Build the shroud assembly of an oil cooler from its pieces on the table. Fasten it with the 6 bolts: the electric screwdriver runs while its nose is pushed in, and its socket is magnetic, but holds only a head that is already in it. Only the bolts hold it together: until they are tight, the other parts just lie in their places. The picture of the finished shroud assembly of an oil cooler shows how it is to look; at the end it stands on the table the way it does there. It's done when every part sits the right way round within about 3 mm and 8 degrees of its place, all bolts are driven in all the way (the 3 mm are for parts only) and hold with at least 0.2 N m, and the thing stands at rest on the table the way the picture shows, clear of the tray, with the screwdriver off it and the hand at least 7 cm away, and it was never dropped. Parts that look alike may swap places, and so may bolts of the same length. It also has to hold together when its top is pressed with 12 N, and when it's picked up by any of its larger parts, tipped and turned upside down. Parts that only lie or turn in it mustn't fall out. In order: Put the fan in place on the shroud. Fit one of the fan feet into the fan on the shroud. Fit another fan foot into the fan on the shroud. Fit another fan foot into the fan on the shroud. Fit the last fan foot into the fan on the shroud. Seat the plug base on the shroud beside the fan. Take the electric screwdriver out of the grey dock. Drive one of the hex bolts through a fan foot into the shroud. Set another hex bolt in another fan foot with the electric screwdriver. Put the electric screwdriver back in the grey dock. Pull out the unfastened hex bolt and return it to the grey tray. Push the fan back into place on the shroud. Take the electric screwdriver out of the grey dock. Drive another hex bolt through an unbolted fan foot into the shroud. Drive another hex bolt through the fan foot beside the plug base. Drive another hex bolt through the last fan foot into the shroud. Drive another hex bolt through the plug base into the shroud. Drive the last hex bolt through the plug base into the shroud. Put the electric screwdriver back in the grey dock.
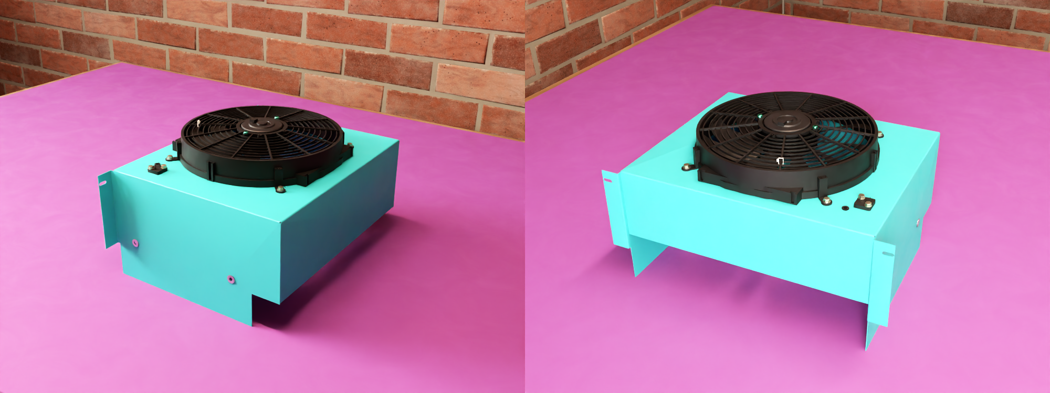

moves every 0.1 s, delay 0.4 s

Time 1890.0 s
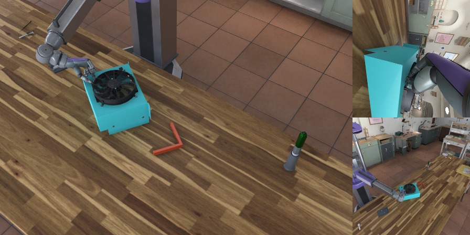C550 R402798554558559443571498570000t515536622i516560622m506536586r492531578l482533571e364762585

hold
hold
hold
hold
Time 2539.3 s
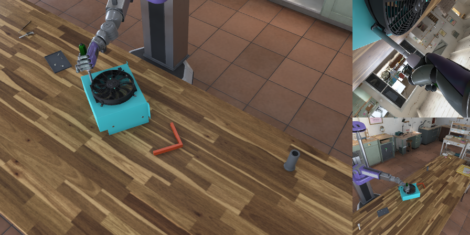C550 R387769544407513466536514408000t535565602i519532574m505529574r491526568l480528564e428752611

Rt499503498
hold
R500502500
hold
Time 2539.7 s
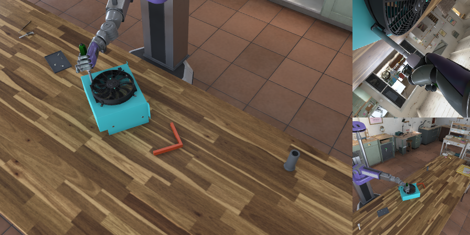C550 R387769544407513466536514408000t535565602i519532574m505529574r491526568l480528564e428753611

Rt499503498
hold
hold
hold
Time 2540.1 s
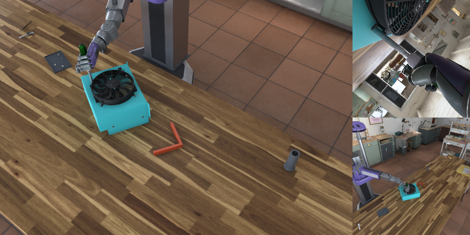C550 R387769544407513466536514408000t535565602i519532574m505529574r491526568l480528564e428753611

Rt499503498
R499502500
hold
hold
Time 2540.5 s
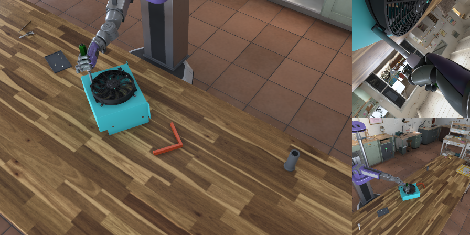C550 R387769544407513466536514408000t535565602i519532574m505529574r491526568l480528564e428753611

R500502501
Rt499503498l502500492
R499502500
hold
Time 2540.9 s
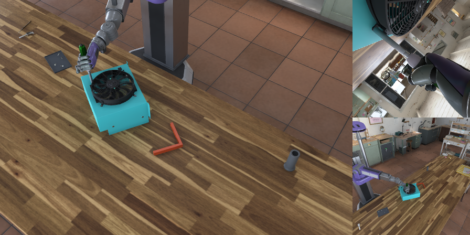C550 R387769544407513465536514408000t535565602i519532574m505529574r491526568l480529566e427753611

Rl503501492
Rl503501491
hold
Rl502500491
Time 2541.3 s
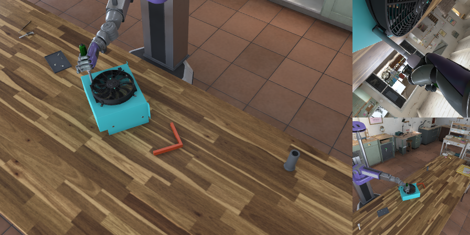C550 R387770544407513466536514408000t536566601i519532574m505529574r491526568l479528565e428753611

hold
hold
hold
hold
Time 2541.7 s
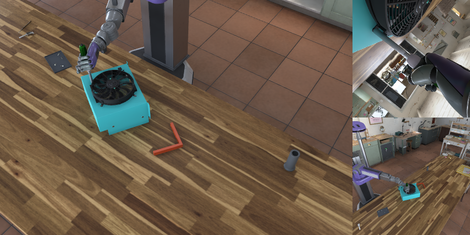C550 R387770544407513466536514408000t536566601i519532574m505529574r491526568l480528565e428753611

Rl503501491
R499500501t498503499
R499498504
R498495506l502501490
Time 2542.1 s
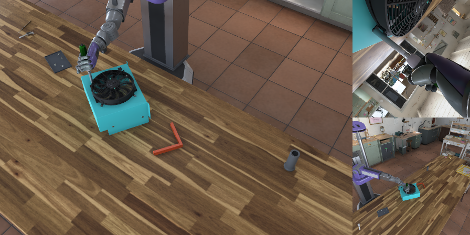C550 R387770544407513466536514408000t536566601i519532574m505529574r491526568l479528565e428753611

R498494506t499502499
R499491504t499501500
R500485503t499500500l502501490
R500485502
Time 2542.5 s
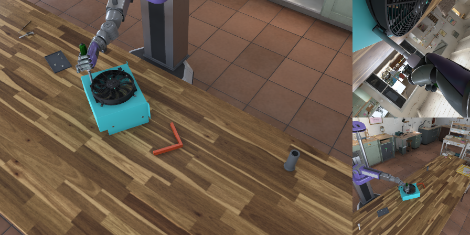C550 R387769545407513466536513408000t535566602i519532574m505529574r491526568l480528565e428752612

R500492502t499500500
hold
hold
hold
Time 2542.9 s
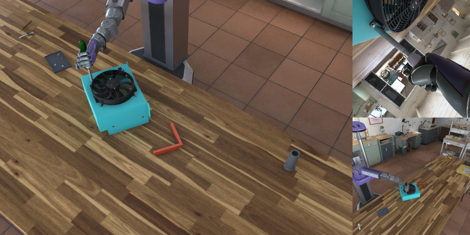C550 R387765546407511466535513407000t535565602i519532574m505529574r492526568l481528564e428749613

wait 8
Rl501502491
hold
hold
hold
hold
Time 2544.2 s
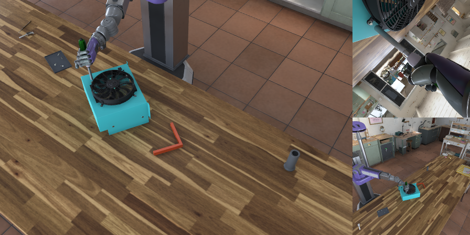C550 R387764546407511466535513407000t536564602i519532574m505529574r492526568l481528564e428749613

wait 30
Rl501501490
hold
hold
hold
hold
hold
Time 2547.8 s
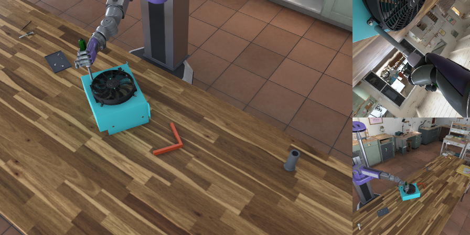C550 R387764546407511466535513407000t536564602i519532574m505529574r492526568l480528564e428749613

hold
hold
hold
hold
hold
Rl502502490
hold
hold
hold
Rl501501491
hold
hold
hold
hold
hold
hold
hold
hold
hold
hold
hold
hold
hold
hold
hold
hold
Rl502502491
hold
hold
hold
Rl501501491
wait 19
Rl501502491
hold
hold
hold
hold
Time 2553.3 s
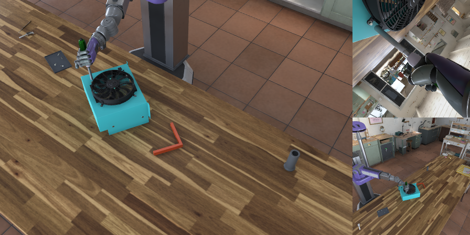C550 R387764546407511466535513407000t536564602i519532574m505529574r492526568l480528564e428749613

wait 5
Rl501501490
hold
hold
Rl502501490
hold
hold
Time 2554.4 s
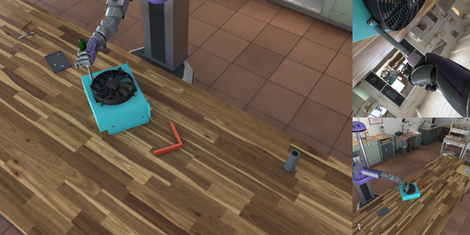C550 R387764546407511466535513407000t536564603i519532574m505529574r492526568l480528564e428749613

hold
Rl501501491
hold
hold
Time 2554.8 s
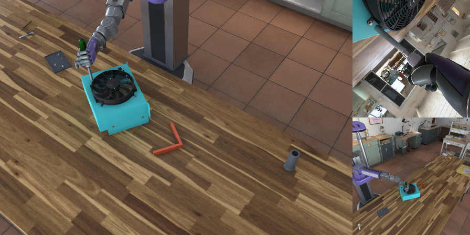C550 R387764546407511466535513407000t536564603i519532574m505529574r492526568l481528564e428749613

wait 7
Rl502501491
hold
hold
hold
hold
Rl502502491
hold
hold
Rl501501491
hold
hold
hold
hold
R499498502500501498500
R497498505499503495500
R493499512498505491500
R487503523498508488500
R481508533498511486500
R477511540499512485500
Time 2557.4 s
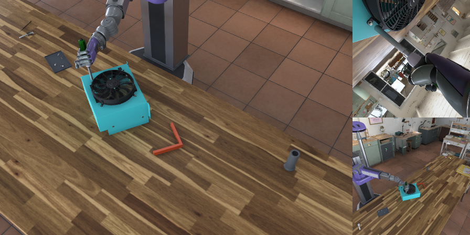C550 R387764546406512467534512407000t536564603i519532574m505529574r492526568l480528564e428749613

R475513543500512486500l502502491
R475514544500512488500
R476515544500513489500
R476516544500513489500
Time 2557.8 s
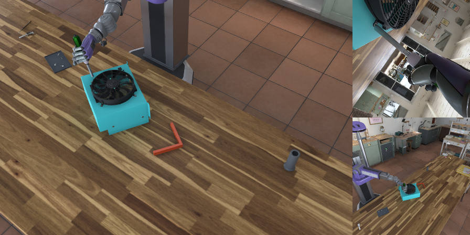C550 R381768557406528478524504403000t536564603i519532574m505529574r492526568l480528564e424747620

R475516543501513489500l501502491
R474516542501513489500
R475516542501513490500
R475517542501513490500
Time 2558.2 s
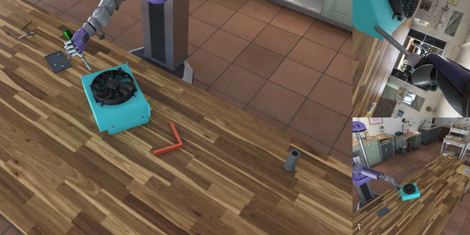C550 R371775575410543494507501400000t536564603i519532574m505529574r492526568l481528564e418748632

R475517542501514490500
R475518542501514491500
R476519543501514491500
R476519543501514490500l502501491
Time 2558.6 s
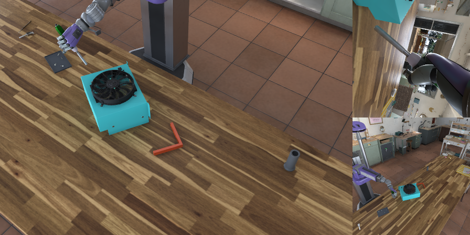C550 R360783593417556510489501401000t536564603i519532574m505529574r492526568l480529564e411749641

R476519543501515490500
R477519542501515491500
R477519541500515491500
R477519541500515491500
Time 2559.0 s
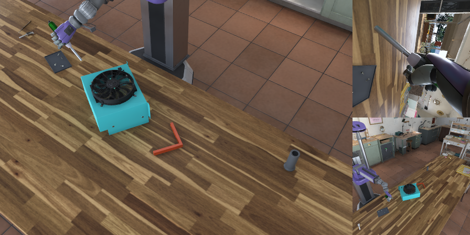C550 R350792612429566525471505405000t536564603i519532574m505529574r492526568l480529564e402751649

R476520542500515490500
R476522541500515490500
R476524540500516490500
R478525539500517490500
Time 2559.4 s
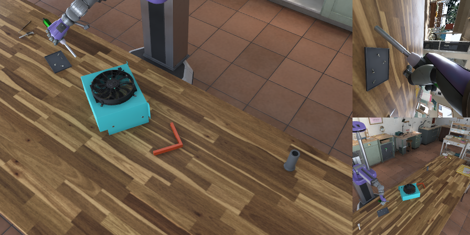C550 R341801630445574539452510413000t536564603i519532574m505529574r492526568l480529564e392755657

R480525537500517489500
R482525533499516489500
R485523526498514489500
R490520518498512491500
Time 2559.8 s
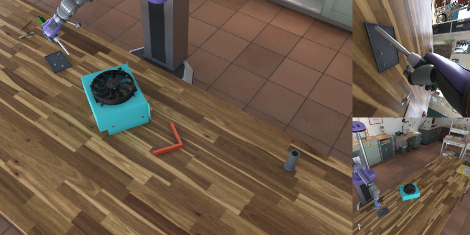C550 R332811647466580549436518425000t536564603i519532574m505529574r492526568l480529564e380759664

R494514510498509493500
R497506504
R500501502
hold
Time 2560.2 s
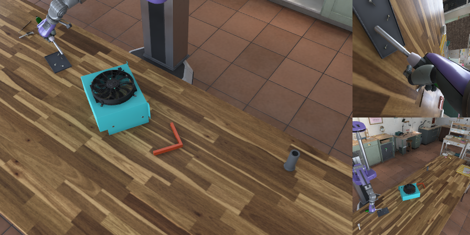C550 R326822660491585552425528441000t536564603i519532574m505529574r492526568l480529564e367765668

R500498500
hold
hold
hold
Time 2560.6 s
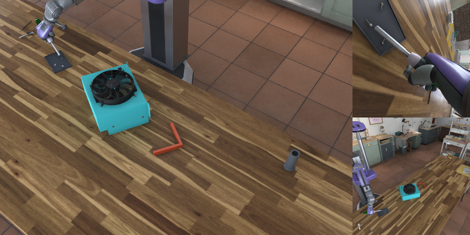C550 R325826662498586551423531445000t536564603i519532574m505529574r492526568l480529564e365766669

Rl502500491
hold
hold
hold
hold
